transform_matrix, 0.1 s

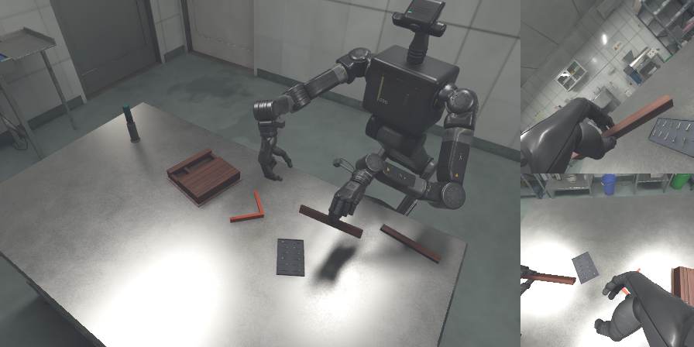R 613 -70 227, -43 50 -75, 87 -1 -50, 44, tips 15 18 124, 24 77 126, 6 76 125, -10 40 66, -21 39 60. L 614 171 180, 55 19 -81, -81 -10 -57, 8, tips 15 -34 124, 24 -57 126, 6 -57 125, -10 -43 56, -22 -42 51. Base. Camera 1282 555 1059, -49 -55 -68, -75 66 1
right matrix: 0.256 0.866 -0.429 0.613 0.866 -0.007 0.501 -0.070 0.431 -0.500 -0.752 0.227; gripper: 0.044; thumb: 0.015 0.018 0.124; index: 0.024 0.077 0.126; middle: 0.006 0.076 0.125; ring: -0.010 0.040 0.066; little: -0.021 0.039 0.060
left matrix: 0.190 -0.814 0.549 0.614 -0.976 -0.098 0.192 0.171 -0.102 -0.573 -0.813 0.180; gripper: 0.008; thumb: 0.015 -0.034 0.124; index: 0.024 -0.057 0.126; middle: 0.006 -0.057 0.125; ring: -0.010 -0.043 0.056; little: -0.022 -0.042 0.051
base: 0.000 0.000 0.000

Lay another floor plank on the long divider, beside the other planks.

right matrix: 0.256 0.867 -0.427 0.612 0.865 -0.009 0.501 -0.070 0.431 -0.498 -0.753 0.224; thumb: 0.015 0.017 0.124; index: 0.024 0.076 0.126
left matrix: 0.074 -0.763 0.642 0.613 -0.984 0.049 0.171 0.143 -0.162 -0.644 -0.747 0.194; gripper: 0.000; thumb: 0.017 -0.052 0.118; index: 0.022 -0.047 0.123; middle: 0.006 -0.049 0.120; little: -0.021 -0.042 0.051
